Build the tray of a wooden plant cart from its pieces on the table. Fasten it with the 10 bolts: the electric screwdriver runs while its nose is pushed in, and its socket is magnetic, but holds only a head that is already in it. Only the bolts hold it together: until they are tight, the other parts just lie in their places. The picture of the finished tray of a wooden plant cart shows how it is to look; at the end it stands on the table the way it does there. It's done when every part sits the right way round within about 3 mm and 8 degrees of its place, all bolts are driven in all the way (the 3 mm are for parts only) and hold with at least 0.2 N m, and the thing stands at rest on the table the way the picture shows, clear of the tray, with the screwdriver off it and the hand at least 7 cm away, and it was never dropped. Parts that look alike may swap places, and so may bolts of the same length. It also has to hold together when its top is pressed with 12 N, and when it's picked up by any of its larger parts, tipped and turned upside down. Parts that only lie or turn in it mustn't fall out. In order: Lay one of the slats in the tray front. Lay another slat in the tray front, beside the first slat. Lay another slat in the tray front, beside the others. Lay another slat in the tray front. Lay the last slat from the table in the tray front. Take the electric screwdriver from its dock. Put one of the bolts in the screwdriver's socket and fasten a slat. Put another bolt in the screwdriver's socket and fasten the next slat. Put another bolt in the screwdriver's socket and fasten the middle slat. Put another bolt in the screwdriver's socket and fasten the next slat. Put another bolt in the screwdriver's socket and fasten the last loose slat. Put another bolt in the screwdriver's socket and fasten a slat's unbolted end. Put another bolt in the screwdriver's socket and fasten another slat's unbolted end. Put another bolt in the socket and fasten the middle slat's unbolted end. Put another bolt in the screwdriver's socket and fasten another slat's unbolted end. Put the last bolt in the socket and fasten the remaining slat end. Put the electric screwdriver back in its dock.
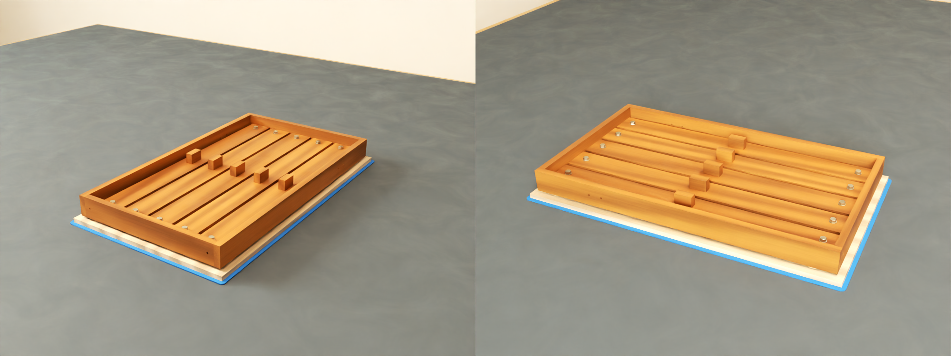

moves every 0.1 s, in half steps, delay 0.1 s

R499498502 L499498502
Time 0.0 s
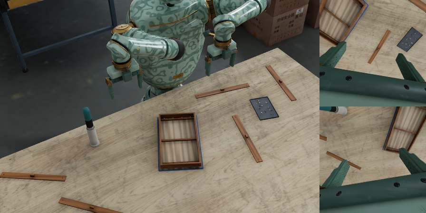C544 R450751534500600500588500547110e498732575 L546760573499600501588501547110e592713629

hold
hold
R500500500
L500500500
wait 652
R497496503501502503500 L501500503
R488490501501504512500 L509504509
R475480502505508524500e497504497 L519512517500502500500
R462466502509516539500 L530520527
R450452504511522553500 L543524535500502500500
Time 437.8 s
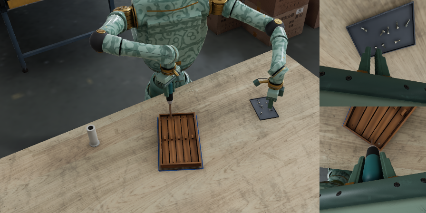C544 R492798581500600500434501425031e421731595 L611833591498600500543501590011e623769662

L478506521500550500496
L484506517500536500500
L491504509502520501500
L496502505502508501500
hold
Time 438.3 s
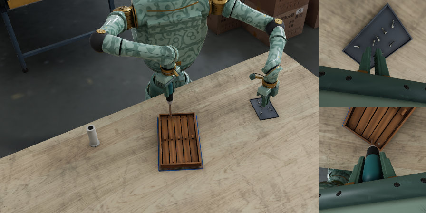C544 R492798581500600500434501425031e421732595 L607835595498600500572501569010e624771665

hold
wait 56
R499498502 L499502502
R499504502 L500510500500496500500
R499508502 L500516500500492500500
R502510501 L500522500500490500500
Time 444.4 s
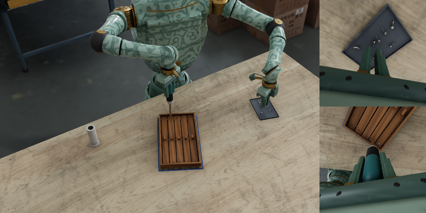C544 R492799581501600500434501425031e421732595 L607836595498600501572501570010e624771665

R502508501 L499522502498490499500
R499508502 L499520502498494499500
R499508502 L500514500500498500500
L500508500
R500506500 L498504499
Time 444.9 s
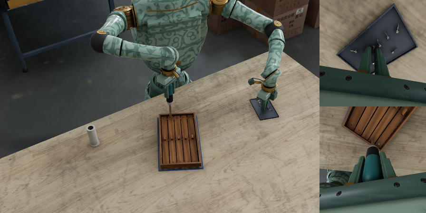C544 R492800581500600500434500425031e422733595 L607842595498600500567501575010e623774665

hold
hold
L498502499500500500497
hold
R500508500 L497502501499500502497
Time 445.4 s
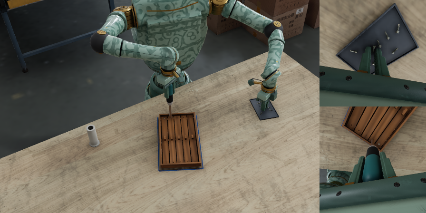C544 R492800581500600500434500425031e422733595 L607842595499600500567500575005e623774665

hold
hold
L500502500
hold
L500502500500500500504
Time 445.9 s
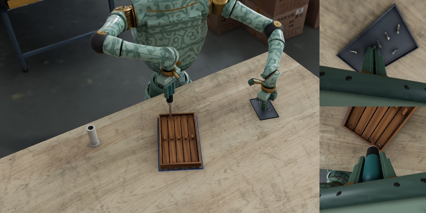C544 R492800581500600500434500425031e422733595 L606842595498600500567501575002e623774665

hold
R499508502
hold
hold
hold
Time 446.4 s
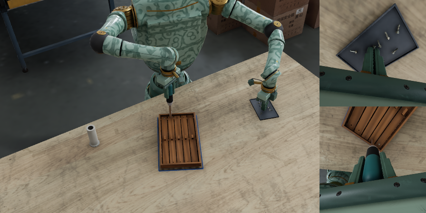C544 R492800581500600500434500425031e421733595 L606842595499600500566501575002e623774665

hold
R500508500
hold
hold
hold
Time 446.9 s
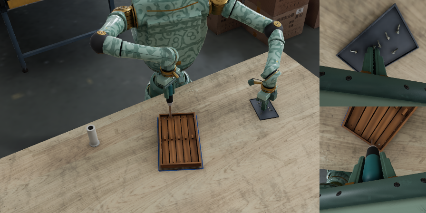C544 R492801581500600500434500425031e422733595 L606842595499600500566501575002e623774665

hold
hold
hold
hold
R500508500
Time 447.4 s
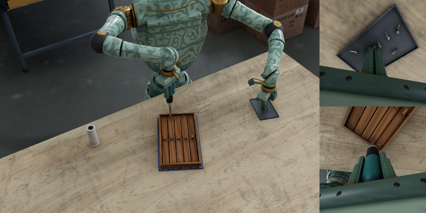C544 R492801581500600500434500425031e422733595 L606842595499600500566501575002e623774665

hold
hold
R499508502
hold
hold
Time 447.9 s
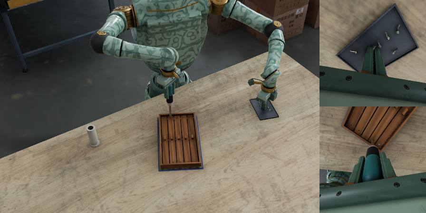C544 R492801581500600500434500425031e421733595 L606842595498600500566501575002e623774665

hold
hold
hold
hold
hold
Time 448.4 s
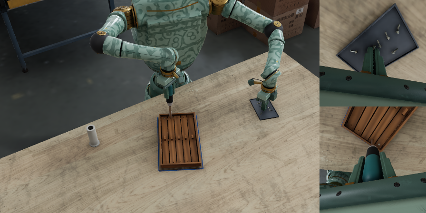C544 R492801581500600500434500425031e421733595 L606842595499600500566501575002e623774665

hold
hold
hold
hold
hold
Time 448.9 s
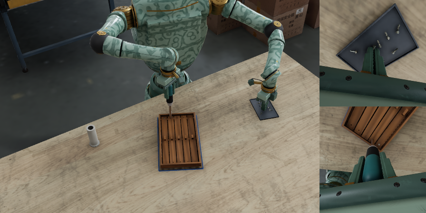C544 R492801581500600500434500425031e421733595 L606842595498600500566501575002e623774665

hold
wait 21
L500500500
R499502502 L500494500
R499498502 L500486500500502500500
R501490503 L498476499498508499500
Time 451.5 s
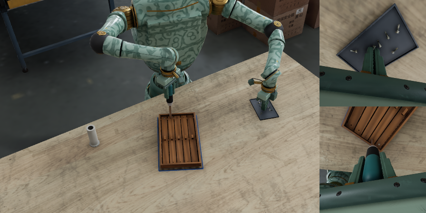C544 R492801581500600500434500425031e421733595 L607841595498600500567501575002e623774665

R503480503 L495468498494518499500
R507460503 L490460498489534500500
R514446502 L485456500484548497500
R527438499 L477458496478564495500
R538436498 L471462491475574491500
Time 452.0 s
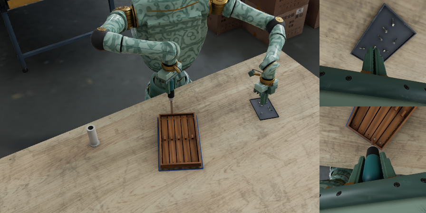C544 R494792582501600500434501425031e423729595 L604831594499599489587506550002e626771668

R553434500 L464466488473580488500
R564434500 L455470488471582482500
R568440500 L451474487470580478500e505498518
R572446500 L449478486470578473500
R575448499 L447480487469576471500
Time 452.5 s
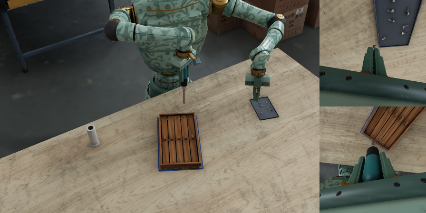C544 R510775581500600501434501425031e438720597 L592823590497593464597494475002e628770675

R577450500 L446482489469574466500
R577448500 L446482489467574461500
R569452503 L444482488467570457500
R557460504 L444484488469566453500
R546468501 L444486488468564450500
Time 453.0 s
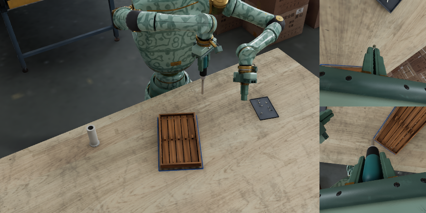C544 R531761581500600501434501425031e461714603 L578819587495580440549449429002e627773676

R530476501 L444486488467562446500
R517482501 L443486490466558443500
R506490501 L443486490465554441500
L445484491467552437500e487514475
L446484489466548434500
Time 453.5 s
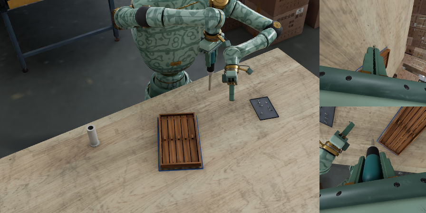C544 R537757581501600500434501425031e471713608 L562815584493560420473422444002e624778672

L446484489465544432500
L445482491464538429500
L444482492465534427500
L449482492465530427500e472506459
L452482494468526431500
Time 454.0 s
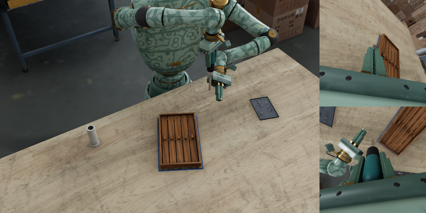C544 R537757580501600500434501425031e471713608 L547811581492536407412453490002e618783663

L459482495472520441500
L469486497477514454500
L477490498484510467500
L485494500491506481500
L493496501497502492500
